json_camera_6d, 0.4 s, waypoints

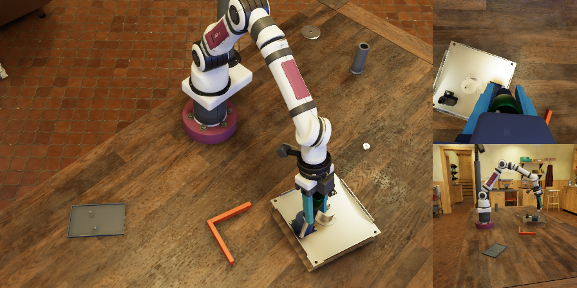R 226 157 1049, 16 75 65, -76 51 -40, 34. Camera 1880, 2 -61 -79
{"arm": {"position": [0.226, 0.157, 1.049], "rotation": [0.630, 0.425, -0.650, -0.760, 0.512, -0.400], "gripper": 0.034}}

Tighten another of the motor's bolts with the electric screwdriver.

{"arm": {"position": [0.225, 0.160, 1.057], "rotation": [0.632, 0.438, -0.639, -0.761, 0.506, -0.406], "gripper": 0.024}}
